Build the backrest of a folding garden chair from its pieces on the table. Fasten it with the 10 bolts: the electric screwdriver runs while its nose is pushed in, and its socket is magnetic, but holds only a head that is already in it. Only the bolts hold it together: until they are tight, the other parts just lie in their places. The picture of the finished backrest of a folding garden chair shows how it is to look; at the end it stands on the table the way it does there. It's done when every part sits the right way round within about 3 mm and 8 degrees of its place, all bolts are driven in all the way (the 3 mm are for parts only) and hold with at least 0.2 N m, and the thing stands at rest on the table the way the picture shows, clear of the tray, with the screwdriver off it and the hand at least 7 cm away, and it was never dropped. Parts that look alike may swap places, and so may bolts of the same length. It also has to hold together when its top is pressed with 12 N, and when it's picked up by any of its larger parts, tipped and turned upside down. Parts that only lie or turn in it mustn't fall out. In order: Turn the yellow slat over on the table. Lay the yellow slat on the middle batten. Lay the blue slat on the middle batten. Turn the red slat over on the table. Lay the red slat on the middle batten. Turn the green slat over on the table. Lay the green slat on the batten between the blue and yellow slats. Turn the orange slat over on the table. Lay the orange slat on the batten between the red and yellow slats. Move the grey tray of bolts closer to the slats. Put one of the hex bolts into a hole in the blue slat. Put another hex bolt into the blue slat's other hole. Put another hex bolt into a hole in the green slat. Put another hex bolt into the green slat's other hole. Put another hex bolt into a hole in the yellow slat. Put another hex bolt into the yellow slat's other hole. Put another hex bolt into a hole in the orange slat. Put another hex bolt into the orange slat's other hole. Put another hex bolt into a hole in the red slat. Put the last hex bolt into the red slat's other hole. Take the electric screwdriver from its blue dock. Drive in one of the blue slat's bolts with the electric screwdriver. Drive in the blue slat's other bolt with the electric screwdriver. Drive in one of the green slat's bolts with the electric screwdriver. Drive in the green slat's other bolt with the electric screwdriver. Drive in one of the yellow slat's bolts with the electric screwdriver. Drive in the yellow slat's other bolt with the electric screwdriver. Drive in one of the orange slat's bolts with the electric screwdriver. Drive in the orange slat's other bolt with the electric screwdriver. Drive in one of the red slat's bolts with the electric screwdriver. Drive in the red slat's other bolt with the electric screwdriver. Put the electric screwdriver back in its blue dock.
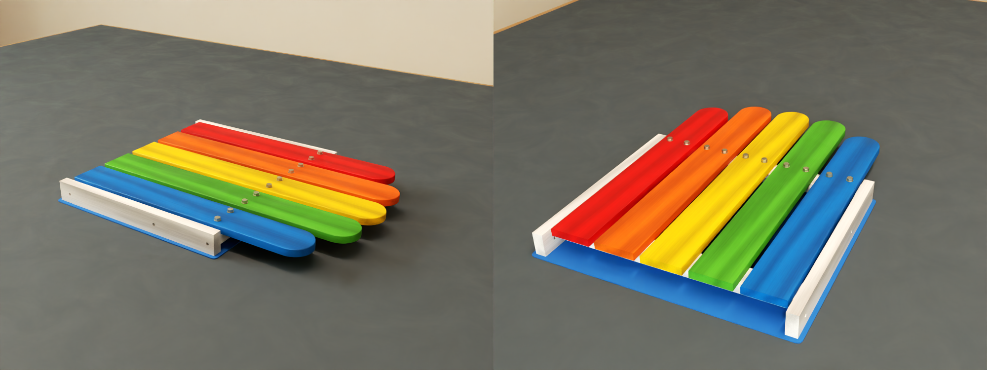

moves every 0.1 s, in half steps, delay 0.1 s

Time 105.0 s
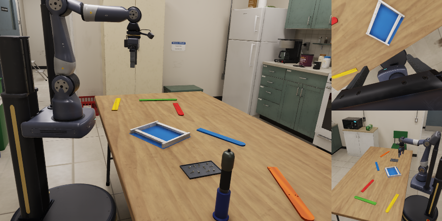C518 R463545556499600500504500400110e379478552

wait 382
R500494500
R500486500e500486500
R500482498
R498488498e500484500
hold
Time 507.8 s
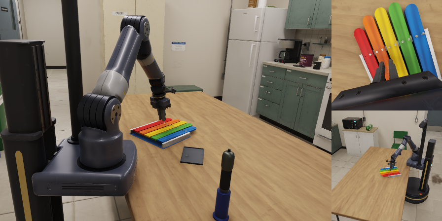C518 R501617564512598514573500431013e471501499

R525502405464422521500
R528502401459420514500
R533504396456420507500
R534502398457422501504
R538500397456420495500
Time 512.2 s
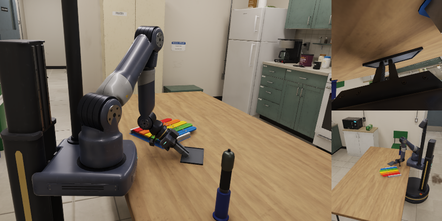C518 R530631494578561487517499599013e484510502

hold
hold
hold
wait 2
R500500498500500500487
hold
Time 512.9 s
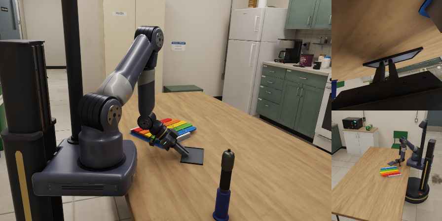C518 R530631494578561487517500599013e484510502

hold
R500502500
hold
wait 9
R500500500
R500496500
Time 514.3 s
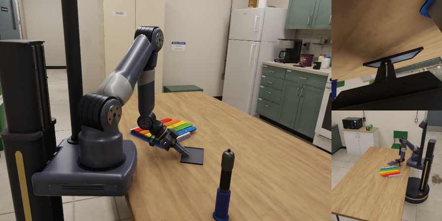C518 R530631493578561487517500599006e484511502

R498488498
R498474498
R498464500500502502500
R494460509501512506500
R488462522502524510500
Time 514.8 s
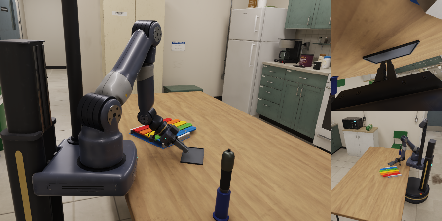C518 R529625494577562485519500598006e482505499

R480472537505538517500
R472482548508550524500
R462490559514562528500
R454494574521574532500
R450498583525578532500
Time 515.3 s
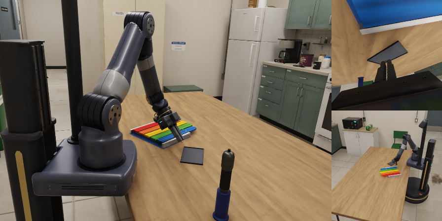C518 R522619507550578462560500580006e476498494

R450498587530578529500
R451498592535580524500
R453496592536580518500
R457494596539580512500
R459496597541580508500
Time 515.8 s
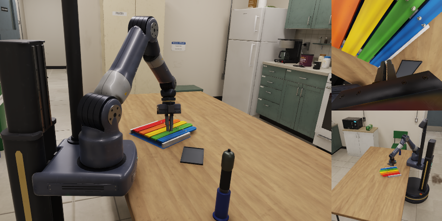C518 R509618533504595470598502518006e479502497

R463496595542580501500
R467492596541580494500
R469490594538580490500
R473490595537580484500
R476490591534576479500
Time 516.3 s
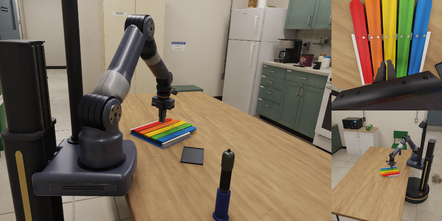C518 R499616560500600508585504448006e476501497

R479490580528568476500
R483492572522564475500
R484496564518560475500
R488506553514550478500
R490516537511534483500
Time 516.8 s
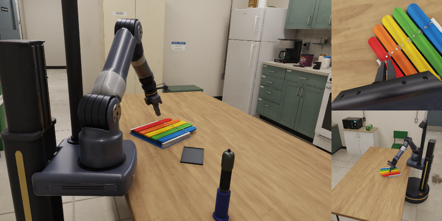C518 R494615580533593520541505409006e464504504

R495524519506520489500
R499526506
R500522500
R500516498
R500510498
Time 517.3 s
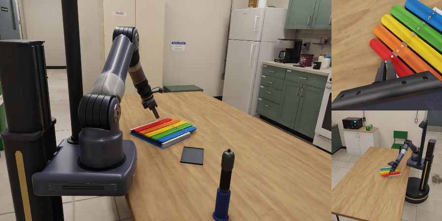C518 R494621585541589518530505405006e460512511

hold
hold
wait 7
R500502498
R500508498
R500510498
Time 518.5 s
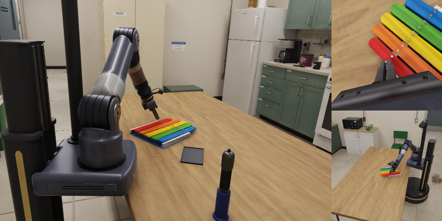C518 R494622585541589518530505405006e460512512

R500508498
R500506498
R500504498
R500504498
hold
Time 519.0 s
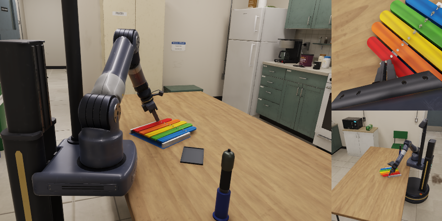C518 R494624585541589518530505405006e460514513

R498502498
hold
hold
hold
hold
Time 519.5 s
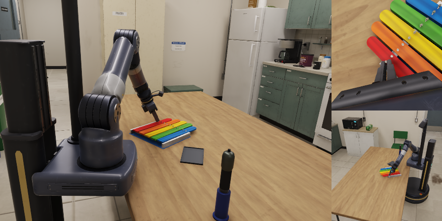C518 R494625585541589518530505405006e460514513

hold
hold
hold
hold
hold
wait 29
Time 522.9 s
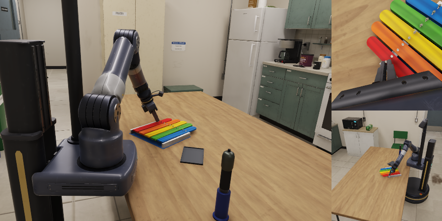C518 R494625585541589518530505405006e460514513

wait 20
R500500498
hold
R500500498
R500500498500500500514
R500500498500500500504
hold
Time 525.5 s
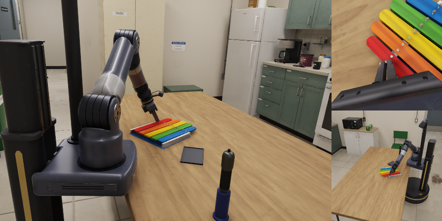C518 R494626585541589518530505405011e461514513

hold
hold
R498494500
R498486500
R501476494
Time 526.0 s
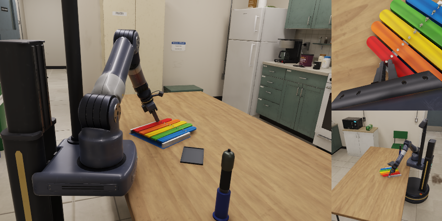C518 R494625585541589518530505405010e460514513

R504466486500502502503
R511460469500504502500
R516458450499506504503
R521460428499508506500
R528462411497510506504
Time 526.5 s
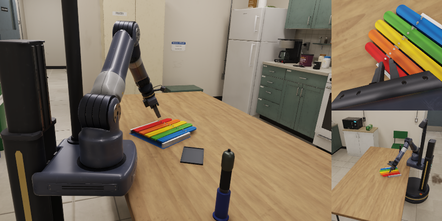C518 R496615576540590516526506404016e461506507

R529466405497510506500
R529468403497512508503
R530468399497512508500
R530468399497510508503
R528468401497510508500
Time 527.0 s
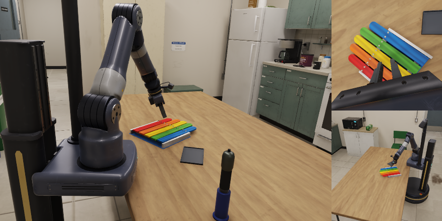C518 R504606550535593511516505402026e465492490

R528466401497512508504
R530466399497512508500
R530466399497512508503
R528468399497512506500
R528468399497512506503
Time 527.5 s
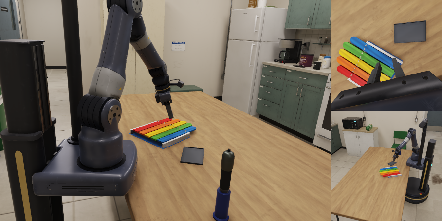C518 R511597523529596506506504400033e466482470

R530468401497510508500
R532468402497510508504
R530468401499512508500
R528468401499512508503
R530466401499510506500
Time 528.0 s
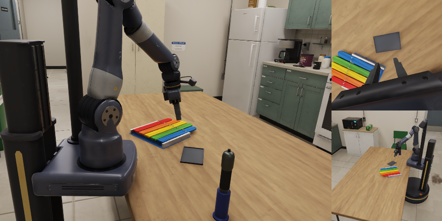C518 R519589496522598502495503400043e461477451

R532466402497510506503
R530466399497512508500
R530466399499512508504
R532466400499510508500
R532468402497510508503
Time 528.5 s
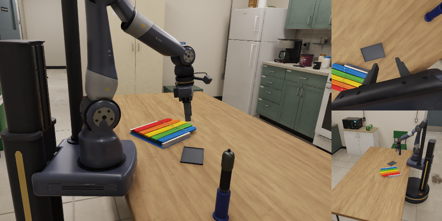C518 R527580470515599500485503401050e454475441

R533468404497512506500
R531466404499512506503
R529466403499510508500
R529468403499510508504
R532468402499510508500
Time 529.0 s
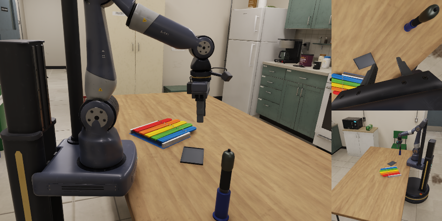C518 R535571443508600500475501403060e453475439

R532468402499510508500
R532470402499512508500
R531474406499510506504
R530484412499508504500
R527496419499506504500
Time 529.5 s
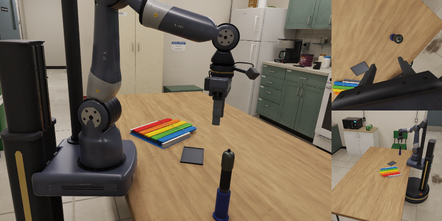C518 R542563418501600500466501406064e463476436

R523506433
R518514448
R512516461
R506512477
R502506488
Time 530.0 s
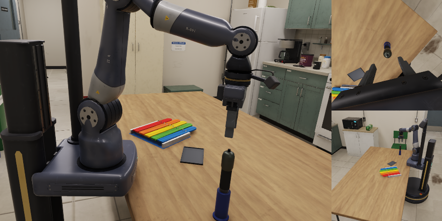C518 R547566403500600500464500407064e472479431

hold
hold
R500498500
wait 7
R498506500500502500503
R498514500
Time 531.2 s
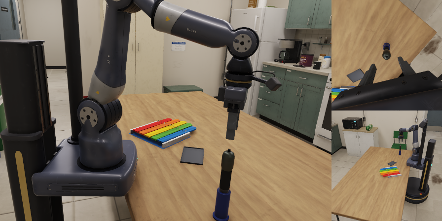C518 R548566402500600500464500407064e473479430

R498528502500500500493
R498544502
R498558502500500500493
R500564502
R500560500500500500497
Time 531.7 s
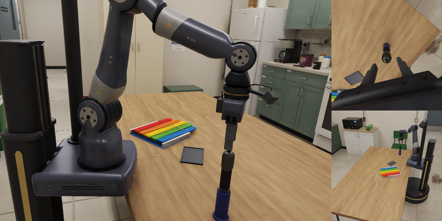C518 R547576402500600500463500407057e476480429

R498550500
R498538500
R500522500
R498512500
hold
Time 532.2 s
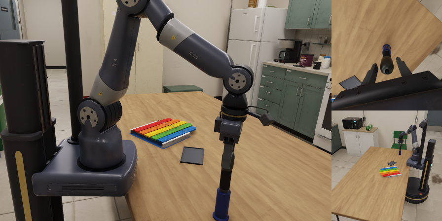C518 R548588402499600500463500407054e482482427

R500498500500500500503
R500498500500500500460
R498498500500500500460
R498498500500500500460
R500500500500500500460
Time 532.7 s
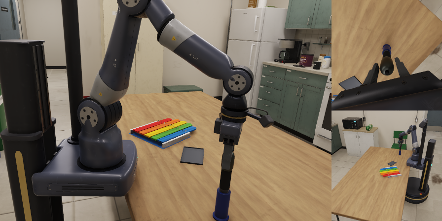C518 R547589402499600500463500407043e482482427

R500500500500500500466
hold
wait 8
R500498500
R500490500
R500478500
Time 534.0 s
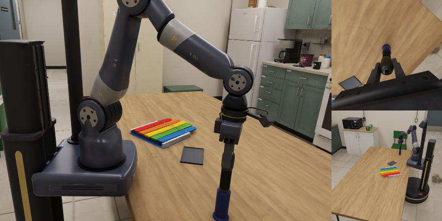C518 R547589402499600500463499407034e482482427

R500458500
R500438500
R500422500
R500414502
R497412504
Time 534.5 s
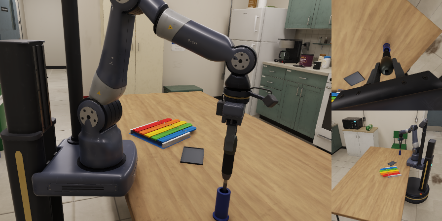C518 R548574403499600500463500407034e477480429

R496418510
R496432528
R493450547500498500500
R491474569500494500500
R488488587500490500500
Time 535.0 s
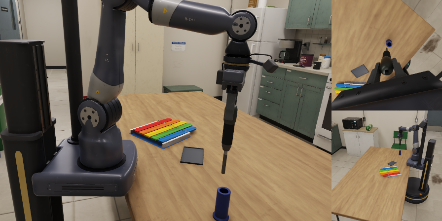C518 R547556410499600500464499407034e469478433

R489500597500482498500
R488506599500476500500
R486508601502472500500
R488508603502470500500
R488508603500468500500
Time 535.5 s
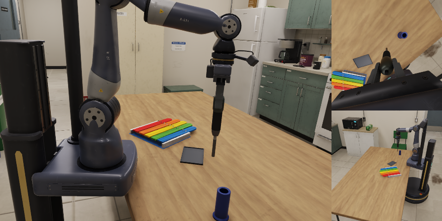C518 R544557438500600499484499401034e462476439

R488510601500468500500
R486508603502466500500
R486506601502468500500
R490508602502468500500
R490508602502468500500
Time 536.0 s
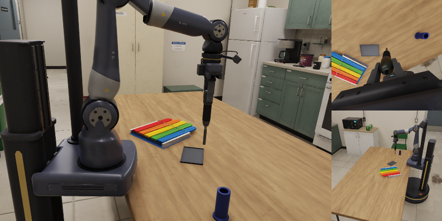C518 R540560466500600499515499401034e462476443

R490510604502466500500
R488508603500466500500
R488510601500468500500
R490510604502468500500
R490510602502468500500
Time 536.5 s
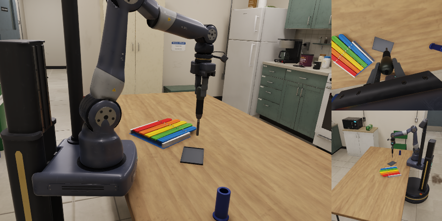C518 R538563494500600499544499410034e469478450

R488508601502468500500
R488508603502468498500
R488508601502468498500
R488508599500468500500
R488508599500466500500
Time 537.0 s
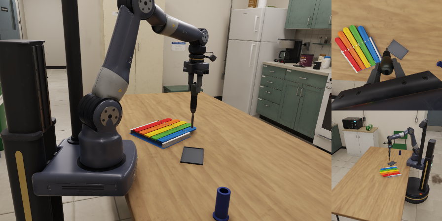C518 R535566522500600499569499428034e476483464

R487508597502468500500
R487508595502470500500
R489514583500474500500
R491518567502478500500
R495522544502486500500
